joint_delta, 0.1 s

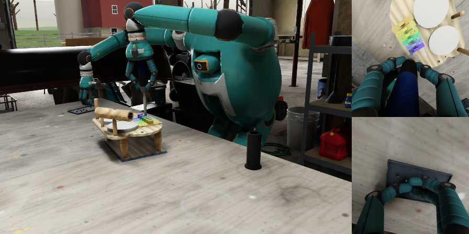R joints 72 90 -67 84 -84 70 165, 485 -507 27, 0 -1 -100, 89 45 0, 0, tips 0 -6 129, 12 4 130, -12 4 130. L joints 110 47 -67 84 -83 101 17, 532 93 206, -6 3 -100, 69 -72 -6, 17, tips 0 18 145, 12 -17 146, -12 -16 147. Torso joints 415. Base. Camera 1105 1008 383, -59 -76 -26, -79 62 -3

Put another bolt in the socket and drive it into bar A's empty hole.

Rt500501500i500500500m500500500 L499501500505499500504485t500475487i500526487m500518493 B500500500
